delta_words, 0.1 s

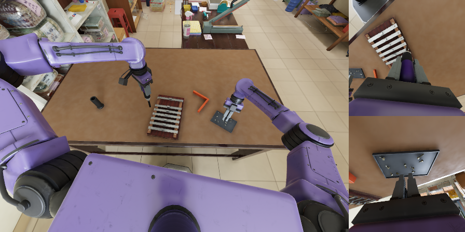R 321 657 343, -21 88 -43, 89 0 -45, 11. L -145 463 399, -1 100 0, -69 0 73, 31. Base. Camera 704, 0 88 48, 100 0 0

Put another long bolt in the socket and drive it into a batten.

R down 14 tipaway 0 L up 1 close 10 B500500500
